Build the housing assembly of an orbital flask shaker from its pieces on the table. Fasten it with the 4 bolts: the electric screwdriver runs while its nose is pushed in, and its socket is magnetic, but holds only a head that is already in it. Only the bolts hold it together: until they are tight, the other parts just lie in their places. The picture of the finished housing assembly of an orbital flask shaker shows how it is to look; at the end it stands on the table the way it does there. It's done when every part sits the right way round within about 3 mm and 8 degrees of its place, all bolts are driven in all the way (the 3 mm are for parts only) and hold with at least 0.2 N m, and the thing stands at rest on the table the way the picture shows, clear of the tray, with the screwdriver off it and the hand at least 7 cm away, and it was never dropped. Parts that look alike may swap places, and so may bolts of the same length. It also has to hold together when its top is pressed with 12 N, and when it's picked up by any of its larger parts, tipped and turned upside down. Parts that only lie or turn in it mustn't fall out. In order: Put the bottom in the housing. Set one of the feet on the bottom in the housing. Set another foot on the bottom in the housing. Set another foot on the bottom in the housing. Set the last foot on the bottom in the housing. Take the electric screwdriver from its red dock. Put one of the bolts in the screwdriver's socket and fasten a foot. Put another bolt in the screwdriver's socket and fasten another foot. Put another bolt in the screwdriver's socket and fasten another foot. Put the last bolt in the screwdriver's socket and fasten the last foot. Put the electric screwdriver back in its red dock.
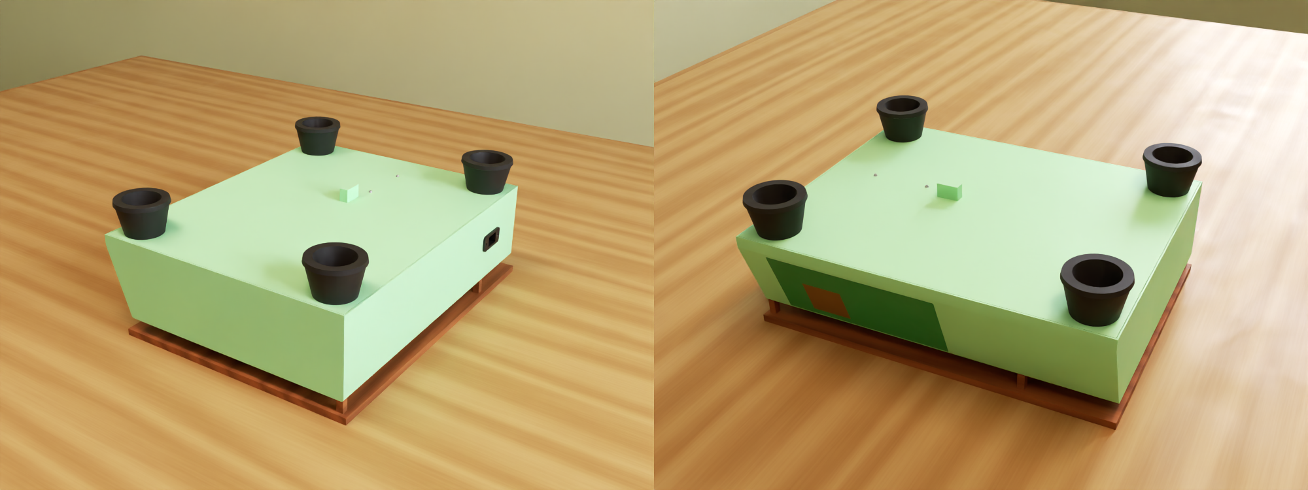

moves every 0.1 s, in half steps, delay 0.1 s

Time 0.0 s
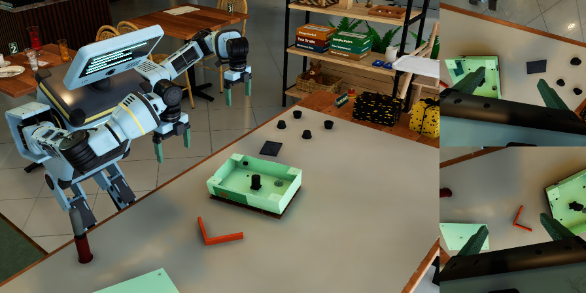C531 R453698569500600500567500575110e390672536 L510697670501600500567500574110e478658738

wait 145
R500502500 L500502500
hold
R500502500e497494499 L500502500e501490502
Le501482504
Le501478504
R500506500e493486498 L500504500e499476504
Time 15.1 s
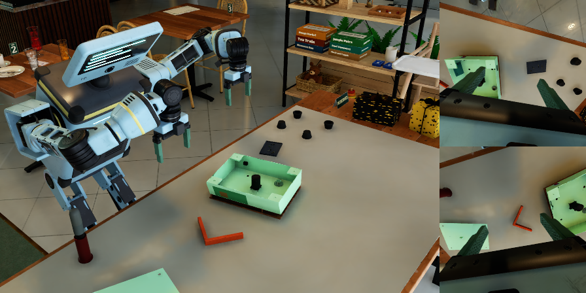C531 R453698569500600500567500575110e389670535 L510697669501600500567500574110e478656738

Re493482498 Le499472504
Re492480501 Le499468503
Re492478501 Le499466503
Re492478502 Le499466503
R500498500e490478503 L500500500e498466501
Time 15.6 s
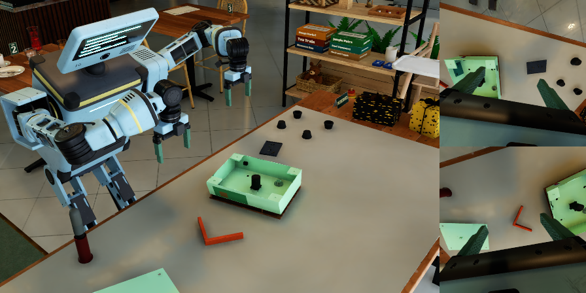C531 R453698569500600500567500575110e387665535 L510698669501600500567500574110e478648739

Re493480504 Le498466501
R500500500 L500498500e498472501
R500498500 Le498478501
R500498500
R500498500 L500498500
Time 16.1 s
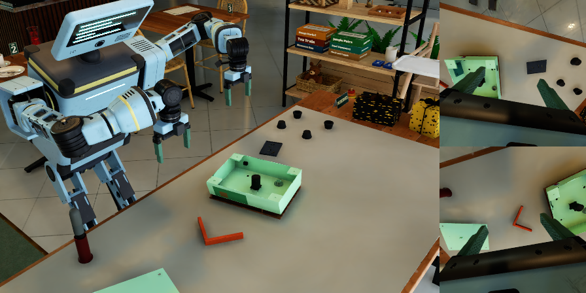C531 R453698569500600500567500575110e385660536 L510698670501600500567499574110e477640739

hold
hold
hold
hold
hold
B501500500
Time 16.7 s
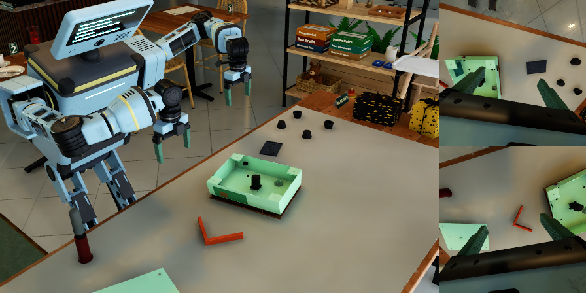C531 R453698569500600500567500575110e385660536 L510698670501600500567500574110e477640739

B508497500
B521492500
B535487501
B546483501
B551481501
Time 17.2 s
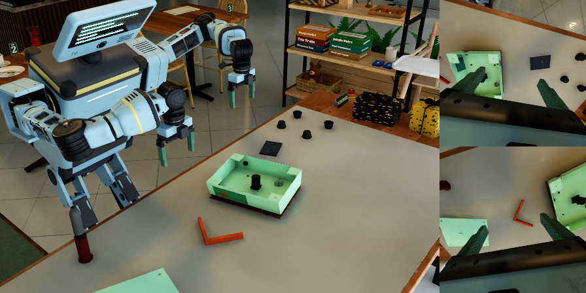C531 R459698560500600500566500575110e390660529 L515697660501600500567500574110e481640732

B550482501
B543484501
B532488500
B519493500
hold
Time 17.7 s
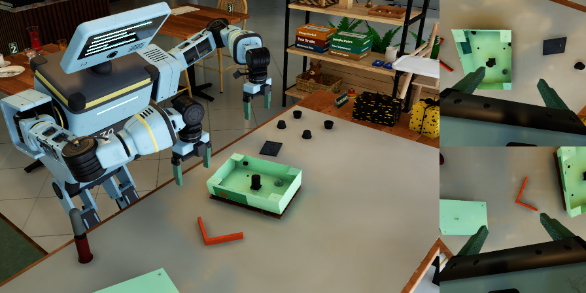C531 R471698537500600500566500575110e402660505 L528698637501600500567499575110e493640709

hold
hold
hold
hold
hold
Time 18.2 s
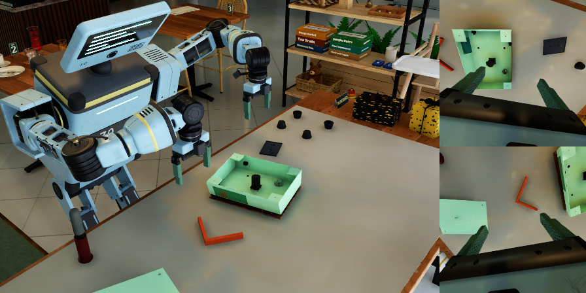C531 R471698538500600500566500575110e403660504 L527697638501600500567500575110e494640708

hold
hold
hold
hold
hold
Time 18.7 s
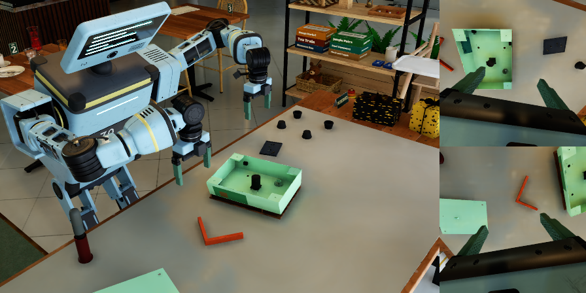C531 R471698537500600500566500575110e403660504 L527697638501600500567500575110e494640707

hold
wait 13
R496500495500504500460
R486504482500514500460e480488485
R472508465499526498460e463482472
R457510447497542499460
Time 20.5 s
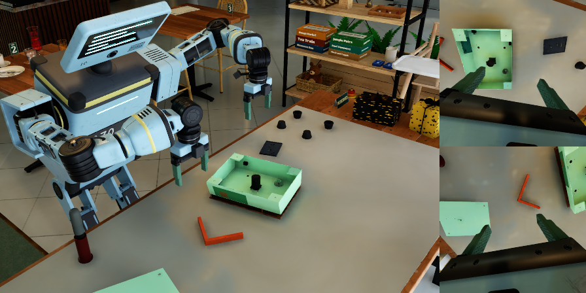C531 R469698535500600499572500570089e401659503 L527697638501600500567500575110e494639707

R448518433497554499460
R445524421497560499467
R446528419497560499500
R445530417498560501500
R447532421498560501500
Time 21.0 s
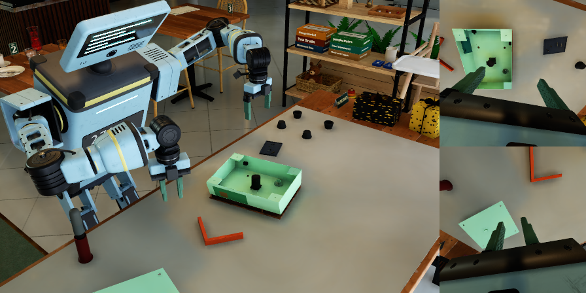C531 R454704515501600497597500524035e384660491 L527697638501600500567500575110e494639707

R445534423498560501500
R446532425496558499500
R443534428496558501500e436508479
R441538431498558501500
R443540428496558501500
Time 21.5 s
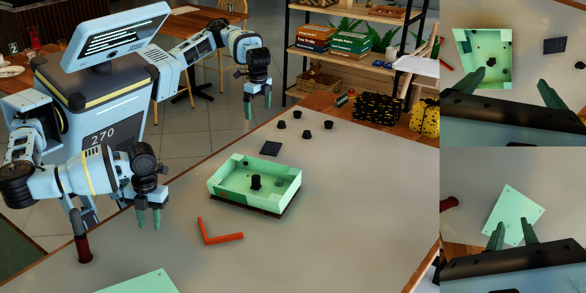C531 R437716492498600495593500463035e362665483 L527698638500600500567500575110e494640707

R447538427496556501500
R444550426499556503500
R445550428499554503500
R447550433497552503500
R455546445496544501500
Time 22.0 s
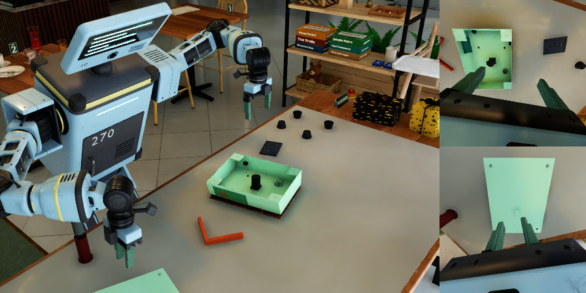C531 R423727474493600495565500424035e351670482 L527697638501600500567500575110e494640707

R472542465498528501500
R488534483500512500500
hold
R499504498
hold
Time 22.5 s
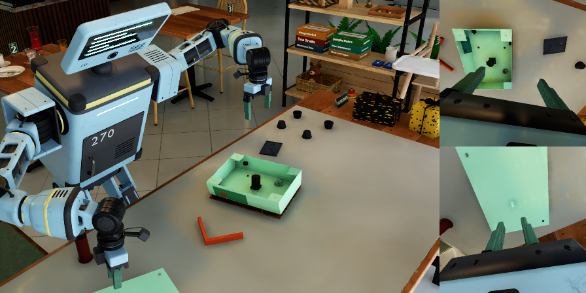C531 R418735467492600495550500414035e346673482 L527697638501600500567500575110e494640707

R500500500
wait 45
R500500500500500500496
R500512500
R500532500
R500556500
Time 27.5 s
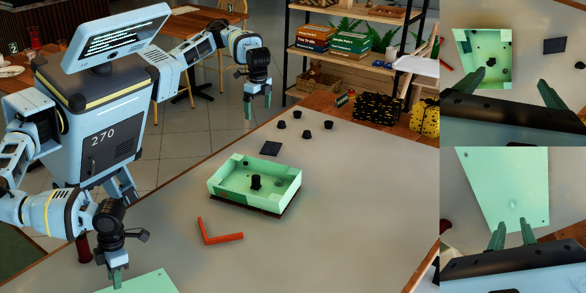C531 R418737467492600495551500414031e346674482 L527697638501600500567500575110e494640707

R503576501e512522504
R503580501
R504570501
R503558501
R503544501
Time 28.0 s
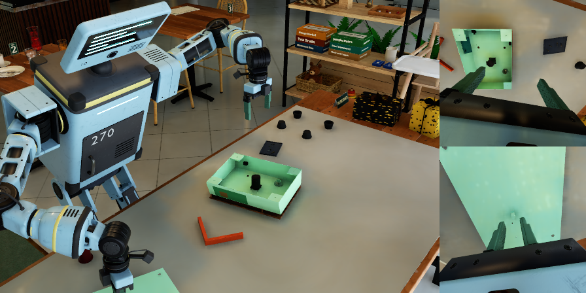C531 R418756467492600495551500414031e349680483 L527698638501600500567499575110e494640707

R500536500
R499532498
R499520496
hold
R500502500
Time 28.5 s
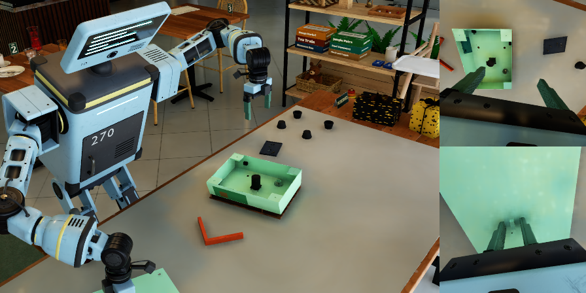C531 R418764467492600495551500414031e351684484 L527697638501600500567500575110e494640707

R501500502500500500470
hold
hold
hold
hold
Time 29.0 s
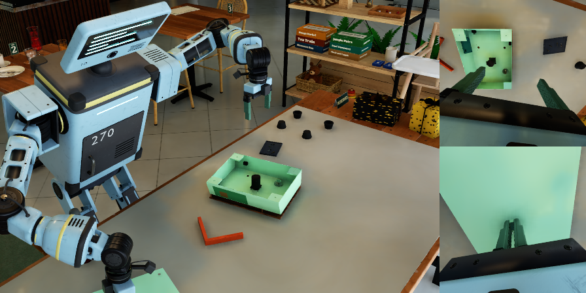C531 R419764467492600495551500414008e351685484 L527697638501600500567500575110e494640707

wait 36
R500490500
R500470500
R504438499
R506406500501500496500
R504392499504502492500
R502396499506500492500
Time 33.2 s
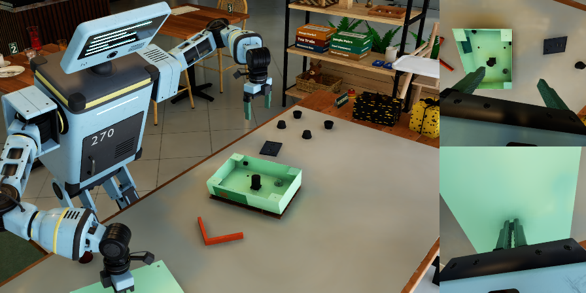C531 R419753467493600496551500414008e349680483 L527697638501600500567500575110e494640707

R501412502506500492500
R503432503504500492500
R501458502
R500480500
R500492500
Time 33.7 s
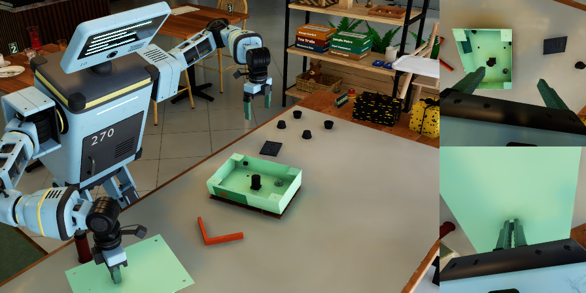C531 R419733467500600500550500414008e344673482 L527697638501600500567500575110e494640707

hold
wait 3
B499503501
B499506502
B499509503
B499513505
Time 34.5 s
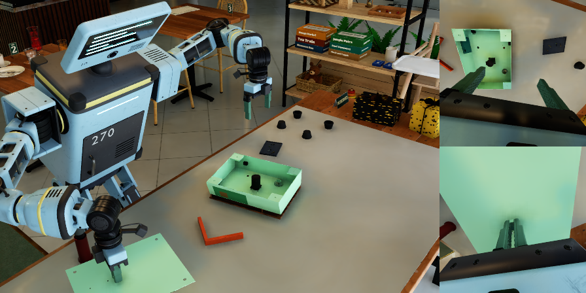C531 R421732469500600500551500414008e346673484 L528697639501600500566499575110e495640710

B498516506
B498518507
B497521508
B497524509
B497527509
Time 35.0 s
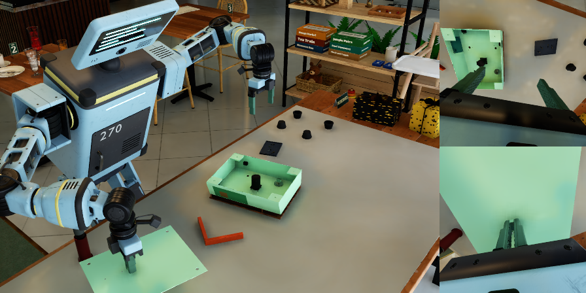C531 R430733478500600500553500415008e356673492 L533697651501600500564499577110e498640722

B497529510
B496531511
B496532512
B495534513
B495536513
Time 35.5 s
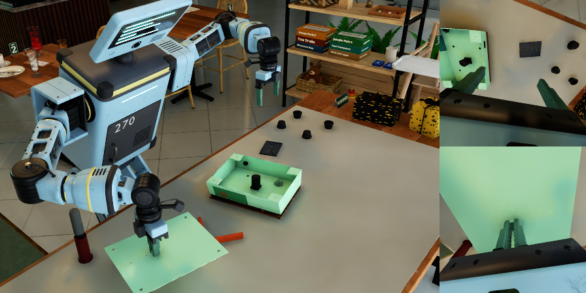C531 R444732493500600500556500417008e368673503 L541697670501600500561499579110e503640737

B495537513
B496538514
B495538515
B495538515
B495538514
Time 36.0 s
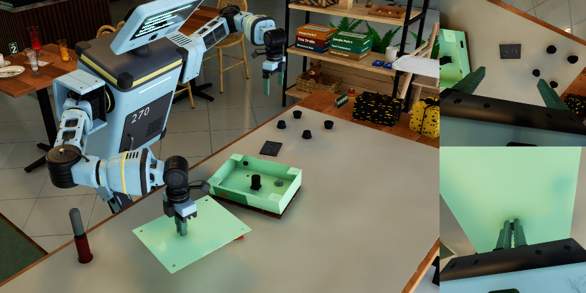C531 R463732514500600500560500420008e386673519 L549697695501600500557499582110e508640761

B495538513
B495538513
B495538514
B496536514
B496535513
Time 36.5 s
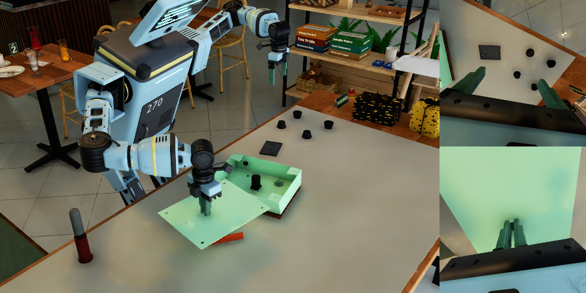C531 R480732536500600500565500424008e403673538 L557698722501600500553500585110e512640785

B496534512
B496531511
B496529511
B496527510
B497525510
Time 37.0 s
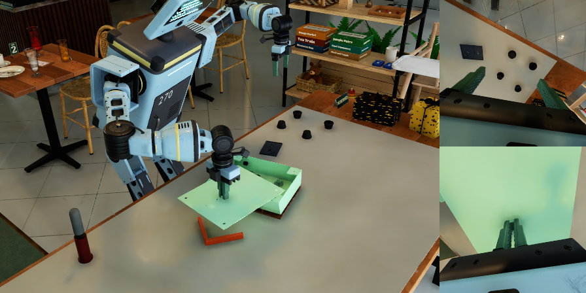C531 R494732556500600500568500427008e417673554 L562698745501600500549500587110e514640806

B498523508
B498520507
B498517506
B498514505
B498511504
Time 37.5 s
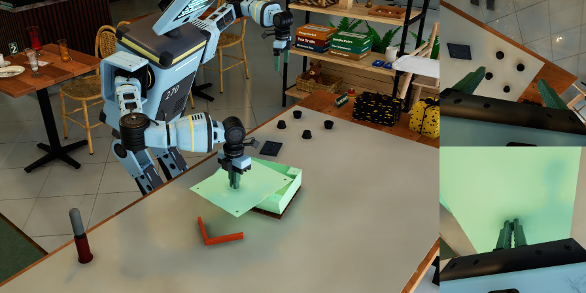C531 R503732570500600500570500429008e427673566 L565698762501600500546500589110e516640822

B499507503
B500504502
hold
hold
hold
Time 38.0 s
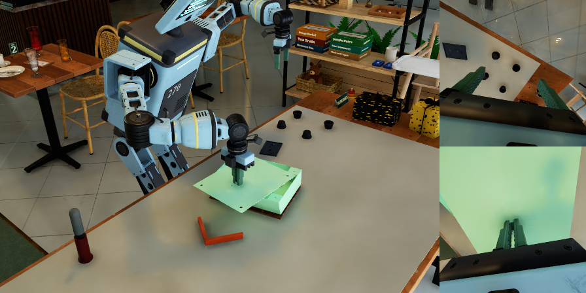C531 R505732573500600500571500429008e428673568 L566698766501600500545500589110e516640824

hold
hold
hold
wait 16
R501494502500502500500
R502494508500508500500
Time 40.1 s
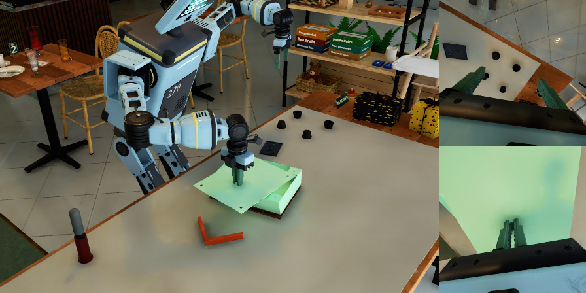C531 R505732573500600500571500429008e428673568 L566697765501600500545500589110e516640824

R504494518500514500500
R507492527500522500500
R509492533500530500500
R509492535500534500500
R510494537500534500500
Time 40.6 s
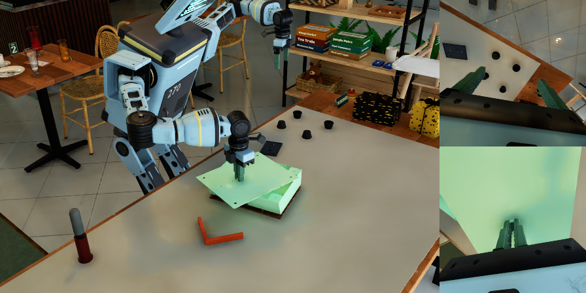C531 R507732580500600500551500414008e431674569 L566697766501600500545500589110e516640824

R512496536500534500500
R512498538500534500500
R509498539500534500500
R505496540500534500500
R507498540500534500500
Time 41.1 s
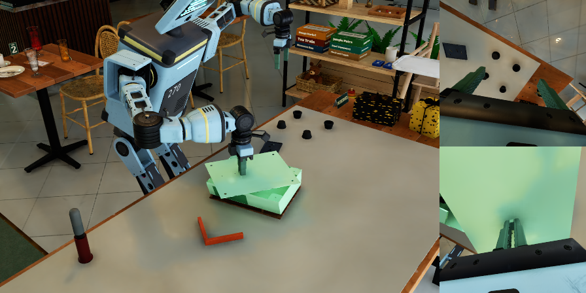C531 R510732590500600500523500403008e435675570 L566698766501600500545499589110e516640824

R508502537500534500500
R507502535500534500500
R507502535500534500500
R509502535500534500500
R512504536501534502500e524502509
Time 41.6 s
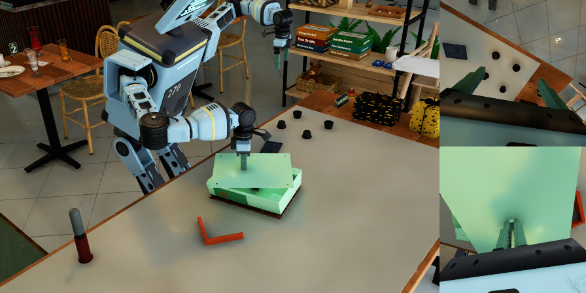C531 R512734600500600500489500401008e439677572 L566697766501600500545499589110e516640824

R512502536501536502500
R510502537500534500500
R508510537499532498500
R505520534500528500500
R503528522500518500500
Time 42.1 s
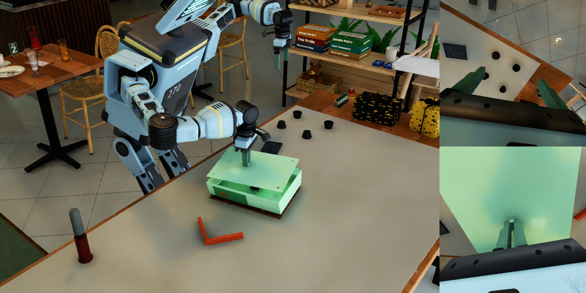C531 R514737610500600500458500409008e445679575 L566697766501600500545500589110e516640824

R500528513
R499516504
hold
R498496501
R498496501501502502500
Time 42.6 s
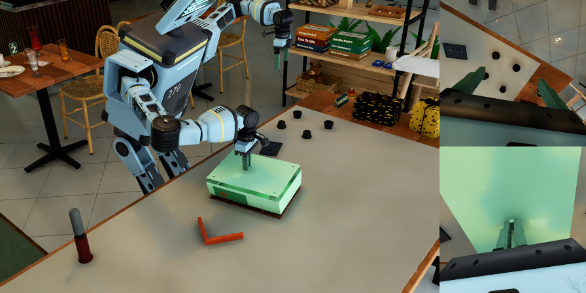C531 R515743612500600500453500412008e447682576 L566697766501600500545500589110e516640824

hold
hold
hold
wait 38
R502496499
R505498496499500498500
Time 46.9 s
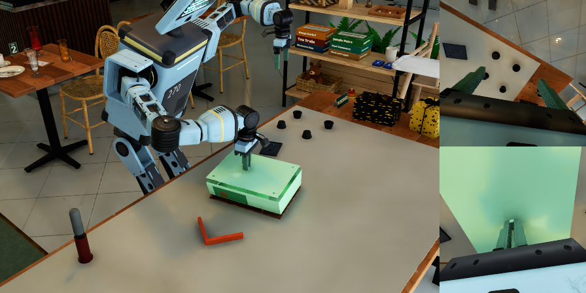C531 R515743612499600500452500412008e447682577 L566697766501600500545500589110e516640824

R505502496
R503504497
R503502497
R502502499
hold
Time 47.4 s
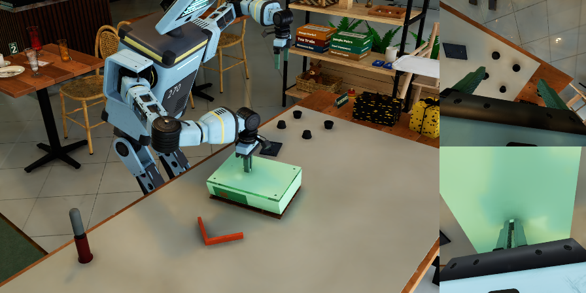C531 R516745611500600500452500412008e447683577 L566697766501600500545500589110e516640824

R500500500
R500498500
R500500500
R500500500
R501500502
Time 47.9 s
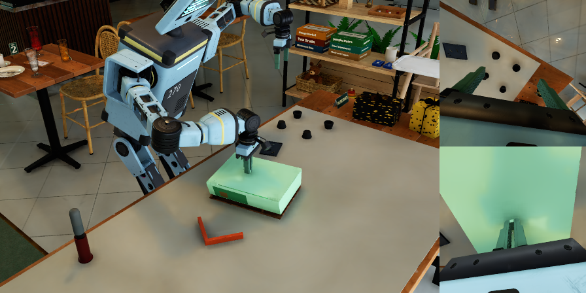C531 R516746611500600500452500412008e447684577 L566697766501600500545500589110e516640824

R501498502
R501498502
R500500500
R498502501
hold
R500496500
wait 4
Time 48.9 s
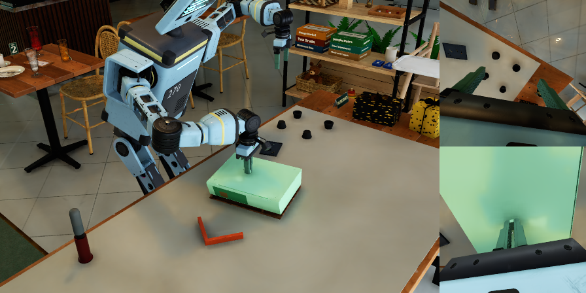C531 R516746611500600500452500412008e447684577 L566697766501600500545500589110e516640824

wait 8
R498496501
R497500499
R497502499
R498504501
R497504503
R496504506
hold
R498504501
R499504496
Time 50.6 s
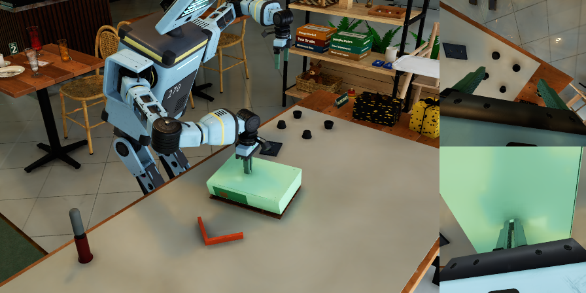C531 R516746611500600500452500412008e447684577 L566698765501600500545500589110e516640824

R501504491
R501504489
R501504496
R498504501
R498504507
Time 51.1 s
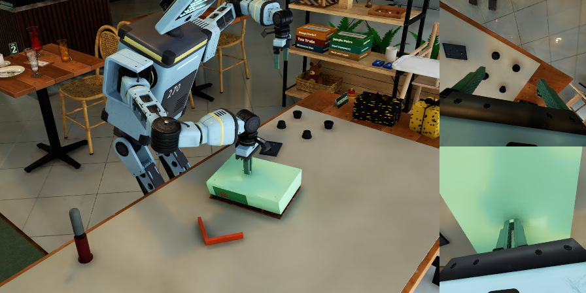C531 R516746611500600500452500412008e447684577 L566697766501600500545500589110e516640824

R496504508
R499504503
R499502498
R502502493
R501502491
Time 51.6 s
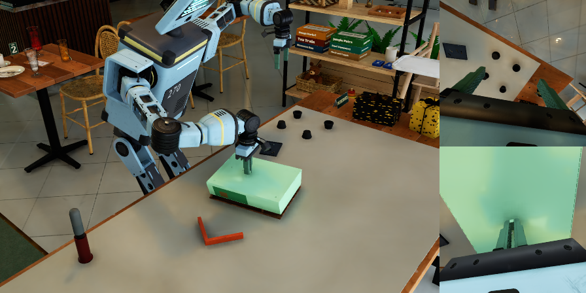C531 R516746611500600500452500412008e447684577 L566697766501600500545500589110e516640824

R501504496
R500504500
R499502503
hold
hold
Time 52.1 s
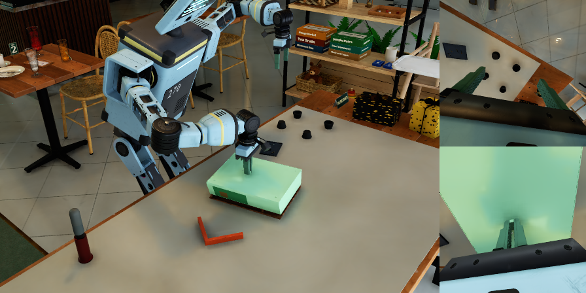C531 R516746611500600500452500412008e447684577 L566697765501600500545500589110e516640824

R500504500
hold
hold
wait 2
Re490562514
hold
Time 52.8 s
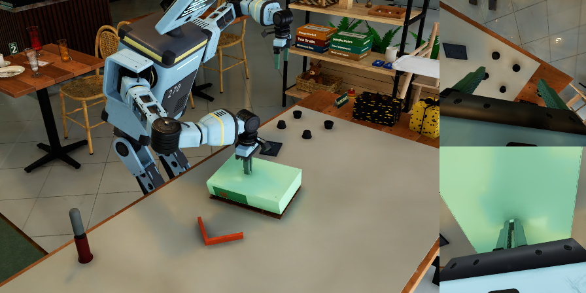C531 R516746611500600500452500412008e447684577 L566697766501600500545500589110e516640824

hold
hold
hold
hold
hold
R500506500500500500522
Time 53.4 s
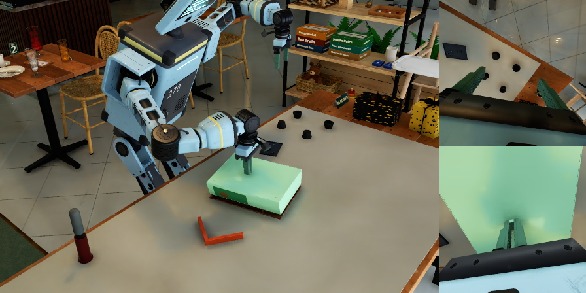C531 R516746611500600500452500412008e446692579 L566697766501600500545500589110e516640824

R500504500
R500498500
hold
hold
hold
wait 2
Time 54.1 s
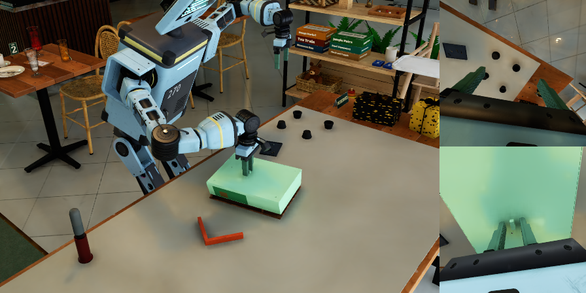C531 R516746611500600500452500412030e446692579 L566697766501600500545500589110e516640824

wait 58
R500492500
R500474500
R498454492
R490432476
R482420459
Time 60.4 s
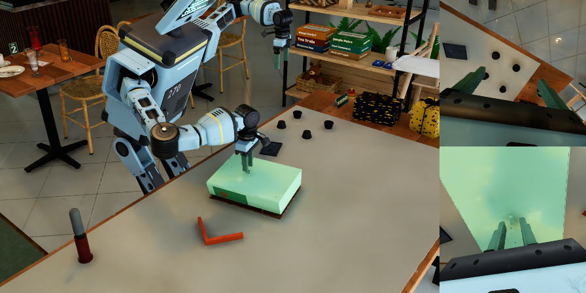C531 R515739609500600500452500412030e446690578 L566697766501600500545500589110e516640824

R474424445
R469430439
R469434439
R472440446
R479458461501500502500
